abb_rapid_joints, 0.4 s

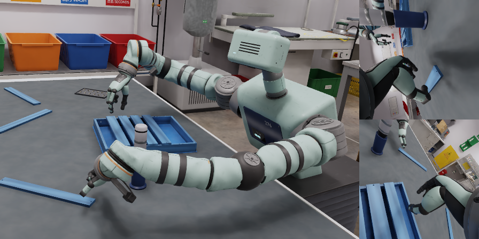R joints 88 87 -35 111 115 -91 52, 594 -253 136, 1 0 -100, 91 42 0, 22, tips 13 15 104, 12 63 106, 5 37 62. L joints 104 35 -47 37 138 -85 -95, 781 53 45, 56 -37 -74, 53 85 -2, 29, tips 13 -11 91, 13 -68 92, 5 -37 62. Torso joints 49. Base. Camera 1013 913 567, -46 -82 -35, -88 46 9
T_ROB_R: MoveAbsJ [88.1,86.5,-34.7,111.3,115.0,-90.7,51.6], vmax, fine, tool0;
T_ROB_R: g_MoveTo 21.9;
T_ROB_R: Set_thumb [12.7,15.5,104.0];
T_ROB_R: Set_index [12.4,63.3,105.7];
T_ROB_R: Set_middle [5.2,36.7,62.4];
T_ROB_L: MoveAbsJ [103.8,34.5,-46.7,37.1,138.4,-84.7,-95.2], vmax, fine, tool0;
T_ROB_L: g_MoveTo 28.9;
T_ROB_L: Set_thumb [13.1,-10.9,90.9];
T_ROB_L: Set_index [12.8,-67.9,91.8];
T_ROB_L: Set_middle [5.3,-36.9,62.1];
Set_torso [49.2];
Set_base [0.0,0.0,0.0];

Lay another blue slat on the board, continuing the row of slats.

T_ROB_R: MoveAbsJ [88.1,86.5,-34.7,111.3,115.0,-90.6,51.5], vmax, fine, tool0;
T_ROB_R: g_MoveTo 21.8;
T_ROB_R: Set_thumb [12.8,15.4,104.0];
T_ROB_R: Set_index [12.4,63.7,105.7];
T_ROB_R: Set_middle [5.1,36.7,62.5];
T_ROB_L: MoveAbsJ [105.9,31.2,-46.0,29.7,139.2,-87.8,-99.8], vmax, fine, tool0;
T_ROB_L: g_MoveTo 28.6;
T_ROB_L: Set_thumb [13.2,-10.8,90.9];
T_ROB_L: Set_index [12.7,-68.0,91.8];
T_ROB_L: Set_middle [5.3,-36.9,62.2];
Set_base [0.1,0.0,0.0];
